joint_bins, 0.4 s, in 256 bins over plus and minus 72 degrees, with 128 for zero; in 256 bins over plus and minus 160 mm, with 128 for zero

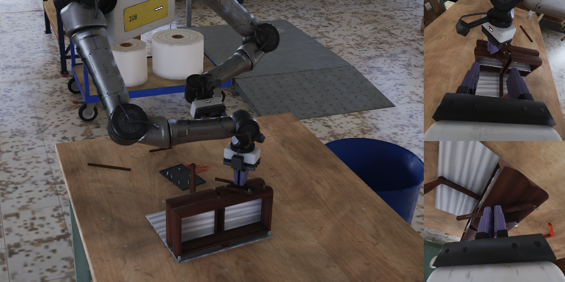R joints 35 15 -60 80 37 -88 130, 483 -67 181, 0 0 -100, 98 19 0, 6. L joints 43 32 -111 121 -41 -70 -85, 341 18 274, 80 -47 -36, -51 -86 0, 54. Torso joints 584. Base. Camera 1321 -1507 1174, -49 74 -46, 83 56 2

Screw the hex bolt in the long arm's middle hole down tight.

122 124 138 128 120 123 160 57 128 128 128 128 128 128 128 147 128 128 128 128
